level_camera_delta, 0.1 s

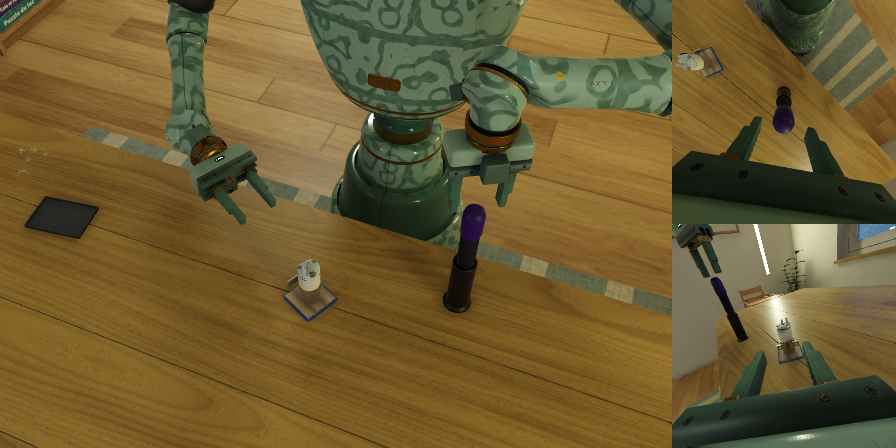R -151 881 783, 61 14 -78, -78 0 -62, 50. L 191 733 664, 1 100 0, 99 -1 13, 60. Base. Camera 989, -1 76 65, 100 1 0

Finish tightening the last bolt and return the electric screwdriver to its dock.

R500500500500500500500 L500491501
